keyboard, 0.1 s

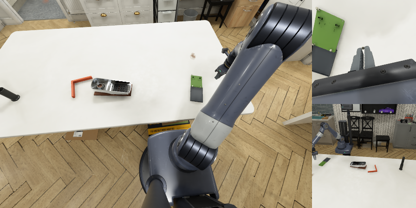R 389 609 515, -4 99 16, 86 -4 51, 6. Base. Camera 676, 0 88 47, 100 0 0

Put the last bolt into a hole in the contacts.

> a6 r1 w5 q9 l1
